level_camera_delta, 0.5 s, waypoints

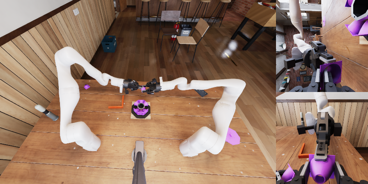R 55 678 570, -96 26 5, 5 0 100, 47. L 18 661 572, 98 17 -14, -16 99 5, 6. Camera 819, 0 79 62, 100 0 0

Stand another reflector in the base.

R500500500500500500519 L500500500499500500494
